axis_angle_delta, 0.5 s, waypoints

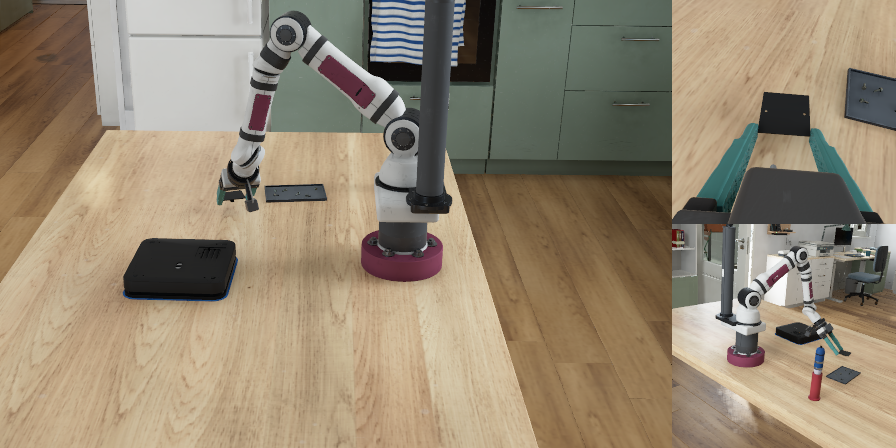R 375 -248 41, 21 -68 -70, -96 -29 0, 56. Camera 144 1802 893, 0 -91 -41, -100 0 1

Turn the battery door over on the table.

position: 3.6 4.1 2.7; rotation: 0.96 0.24 -0.18 34.2; gripper: 5.1
